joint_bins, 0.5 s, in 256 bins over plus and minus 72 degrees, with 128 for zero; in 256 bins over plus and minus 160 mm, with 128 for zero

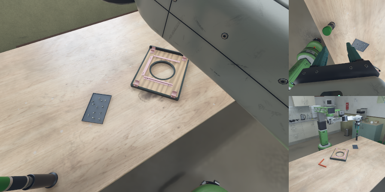R joints -7 103 -97 81 -76 86 4, 675 407 288, 0 -1 -100, 99 -13 0, 60. Torso joints 404. Base. Head -31 59. Camera 500 160 549, 44 -27 -86, -52 -85 0

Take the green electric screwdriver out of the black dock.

116 126 128 117 127 130 105 163 128 128 128 128 128 128
